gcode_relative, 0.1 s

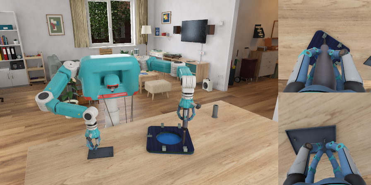R 443 -183 44, 0 0 -100, -86 -50 0, 14, tips 0 -14 123, 13 0 123, 0 14 123, -14 0 123. L 603 321 221, -1 0 -100, 82 -57 -1, 22, tips 0 17 122, 18 0 122, 0 -18 122, -17 0 122. Base. Camera 1446 -210 703, -91 28 -32, 30 95 -2

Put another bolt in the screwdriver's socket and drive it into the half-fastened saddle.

T1 G91 G1 X-0.3 Y0.4 Z-5.8
T2 G91 G1 X-0.3 Y0.5 Z-3.3 A0.0 B0.0 C0.0 S6.7
